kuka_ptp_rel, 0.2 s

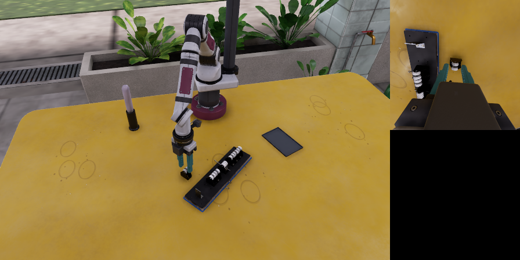R joints 24 40 99 -12 46 14, 386 -171 61, 1 0 -100, -77 -64 0, 32. Camera 1053 -237 860, -73 11 -68, 18 98 -2

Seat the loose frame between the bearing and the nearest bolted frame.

PTP_REL {A1 0.08, A2 1.09, A3 0.06, A4 0.26, A5 -0.76, A6 0.74}
